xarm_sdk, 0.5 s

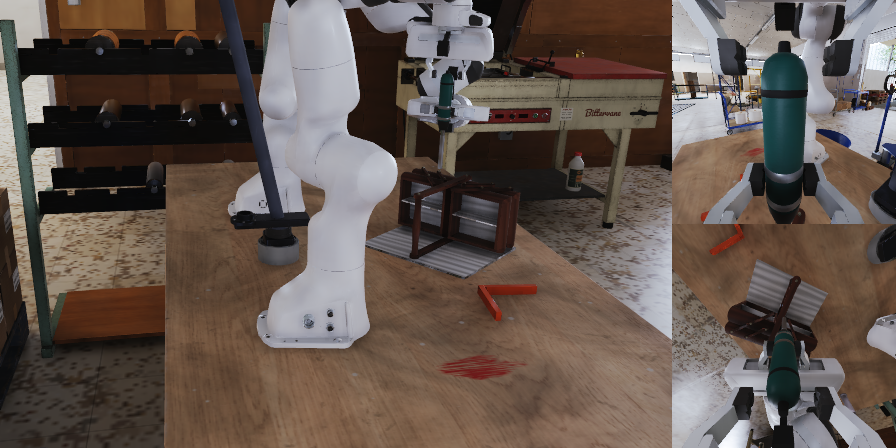R 401 0 445, 0 0 -100, -87 50 -1, 52. L 404 4 355, -49 -85 18, -87 50 0, 30. Camera -231 -1581 674, 22 91 -34, 98 -22 3
right.set_servo_cartesian([400.7, -0.5, 445.1, -179.7, 0.0, -120.0])
right.set_gripper_position(558)
left.set_servo_cartesian([404.2, 4.4, 355.2, 0.7, -79.8, 59.2])
left.set_gripper_position(324)

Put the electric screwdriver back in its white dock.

right.set_servo_cartesian([400.5, -82.8, 484.6, -179.6, 0.1, -120.0])
left.set_servo_cartesian([414.3, 27.8, 359.4, 0.7, -79.8, 59.2])
left.set_gripper_position(16)
